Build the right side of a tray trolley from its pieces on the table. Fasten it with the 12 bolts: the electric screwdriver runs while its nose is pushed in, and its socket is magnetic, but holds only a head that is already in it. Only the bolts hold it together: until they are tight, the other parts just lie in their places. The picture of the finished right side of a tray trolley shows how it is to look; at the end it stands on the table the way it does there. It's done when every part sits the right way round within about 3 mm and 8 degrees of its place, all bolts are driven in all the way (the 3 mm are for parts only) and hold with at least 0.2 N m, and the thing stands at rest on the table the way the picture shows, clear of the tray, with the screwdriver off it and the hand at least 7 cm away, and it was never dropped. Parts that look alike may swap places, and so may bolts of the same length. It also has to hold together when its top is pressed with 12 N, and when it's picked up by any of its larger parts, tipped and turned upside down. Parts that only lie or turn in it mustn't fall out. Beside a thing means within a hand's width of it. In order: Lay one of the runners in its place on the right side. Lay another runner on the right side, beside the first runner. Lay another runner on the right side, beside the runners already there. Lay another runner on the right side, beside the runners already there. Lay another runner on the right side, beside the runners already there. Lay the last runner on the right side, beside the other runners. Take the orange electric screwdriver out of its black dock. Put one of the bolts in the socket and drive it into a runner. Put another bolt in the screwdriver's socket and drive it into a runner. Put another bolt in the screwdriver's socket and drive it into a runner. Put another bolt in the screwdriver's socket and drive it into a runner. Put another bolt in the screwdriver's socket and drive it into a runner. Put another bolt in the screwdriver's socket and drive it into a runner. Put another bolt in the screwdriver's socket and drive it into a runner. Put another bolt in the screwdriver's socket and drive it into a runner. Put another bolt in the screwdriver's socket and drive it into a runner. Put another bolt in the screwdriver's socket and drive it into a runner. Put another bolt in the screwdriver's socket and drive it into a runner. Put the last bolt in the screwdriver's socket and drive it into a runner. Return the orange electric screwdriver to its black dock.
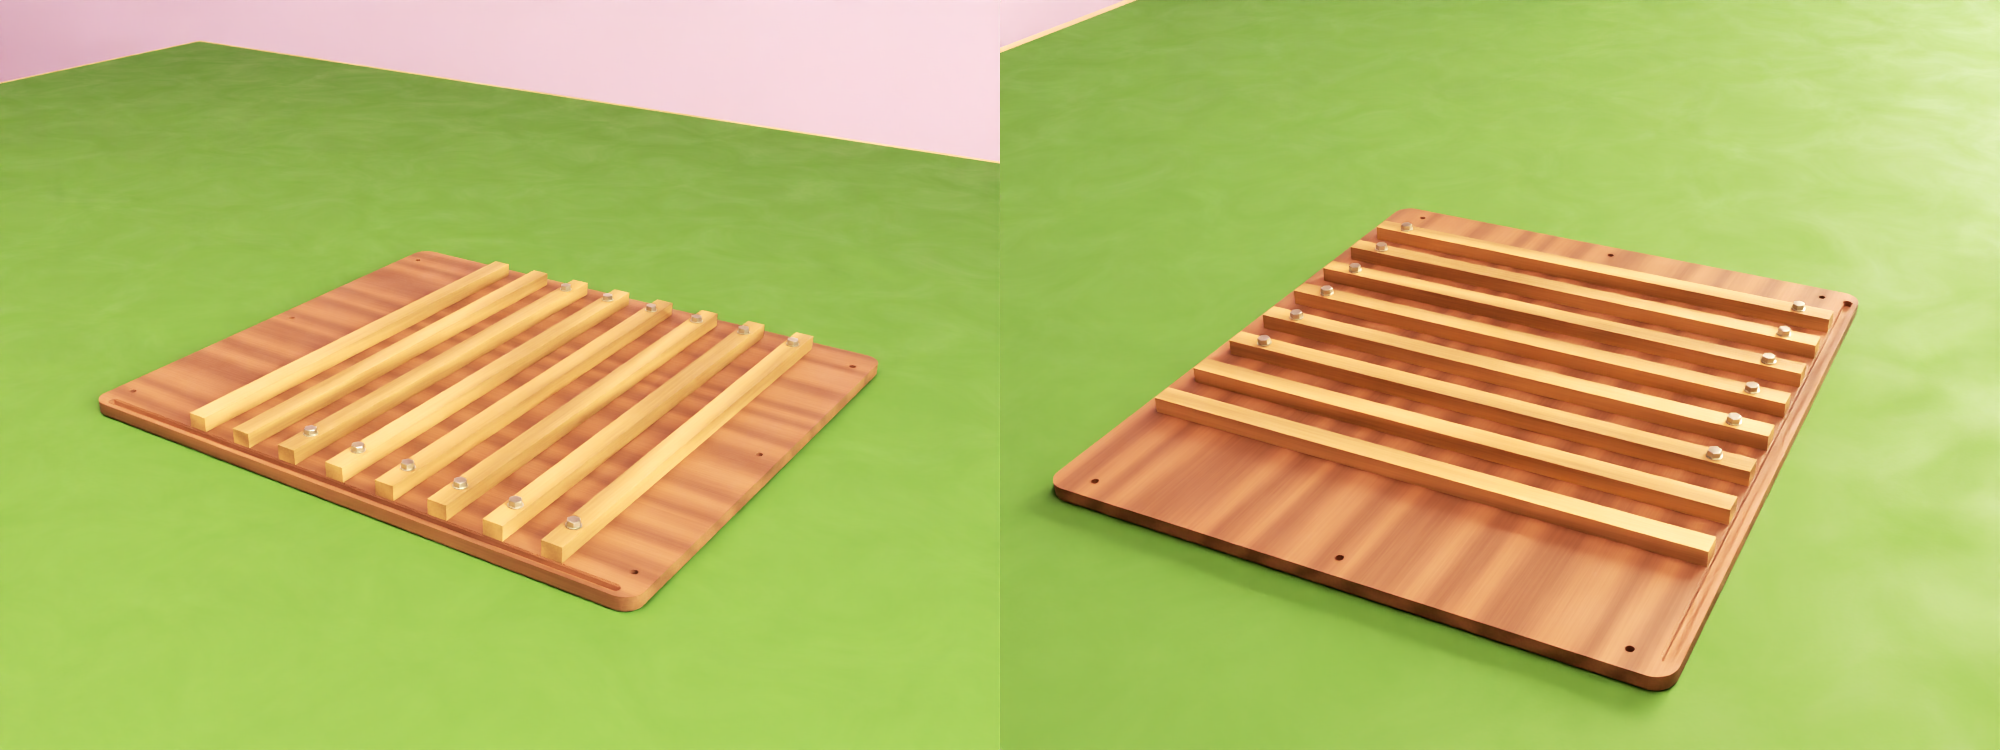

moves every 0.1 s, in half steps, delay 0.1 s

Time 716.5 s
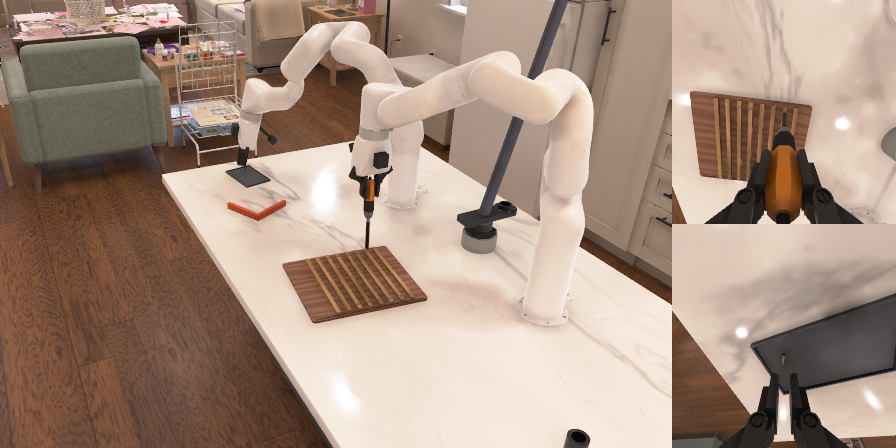C530 R420740779477597496525502403011e508626734 L524700643498600501589501545027e613611588

hold
hold
hold
hold
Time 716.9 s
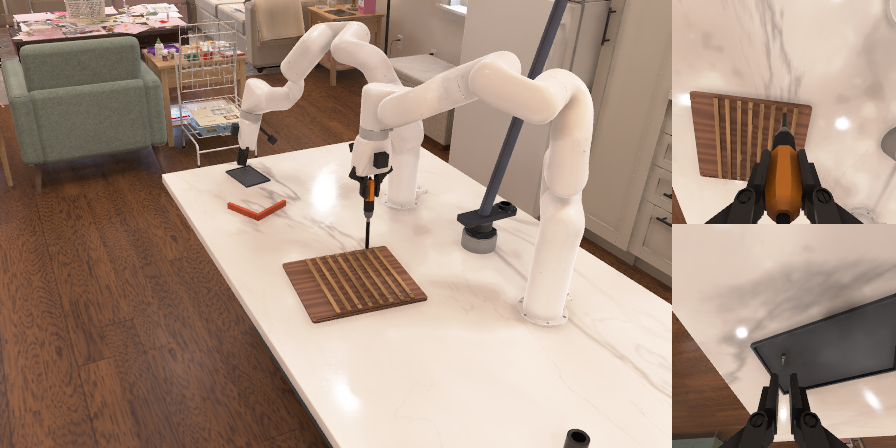C530 R420740779477597496525502403011e508626734 L524700643498600501589501545027e613611588

hold
hold
hold
hold
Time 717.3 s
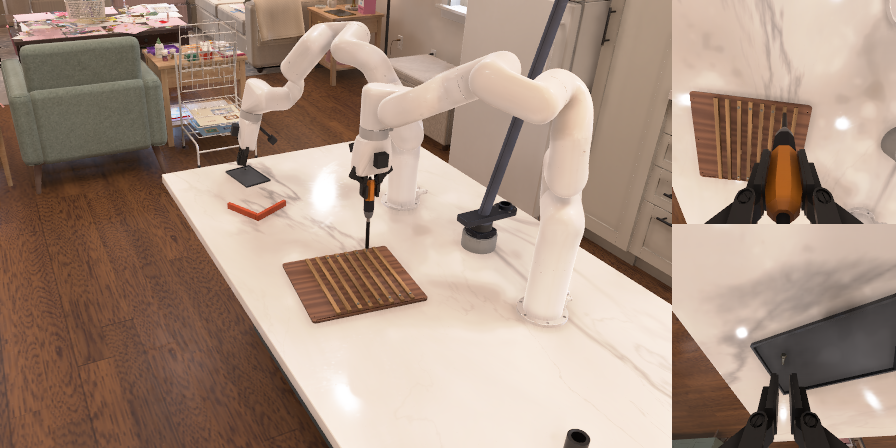C530 R420740779477597496525502403011e508626734 L524700643498600501589501545027e613611588

R499502502500502500503 L500500500
R499506502500506500503 L500506500
R499512502500508500503 L502510501
R499516502500508500495 L504510500
